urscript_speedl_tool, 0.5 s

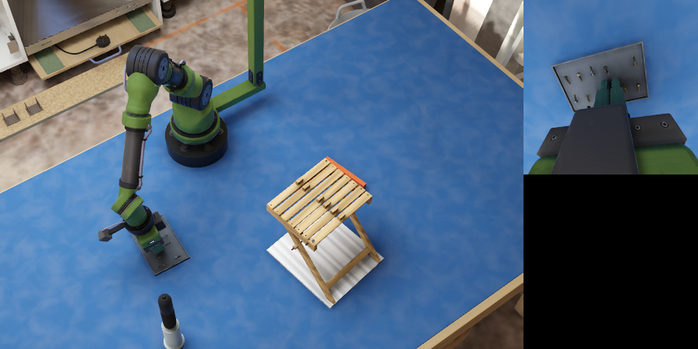R -253 1581 924, 18 98 9, 47 0 -88, 6. Camera 1605, 0 81 59, 100 0 0

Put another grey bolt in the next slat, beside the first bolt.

speedl(in_tool([0.109, 0.110, -0.089, -0.08, 0.28, 0.16]), a=5)
rq_move(255)
